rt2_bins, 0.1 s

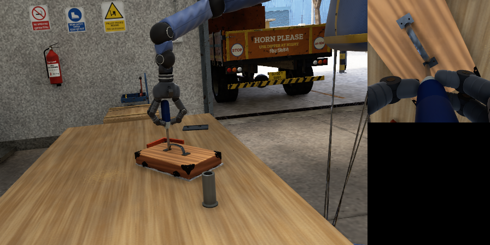R 822 56 924, 6 -1 -100, 93 36 6, 18, tips 0 -22 157, 15 17 159, -15 22 159. Base. Camera 542 1303 1222, 16 -96 -23, -99 -15 -8

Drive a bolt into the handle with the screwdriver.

0 128 127 128 128 128 128 249 128 128 128 128 128 128 128 128 128 128 128 128
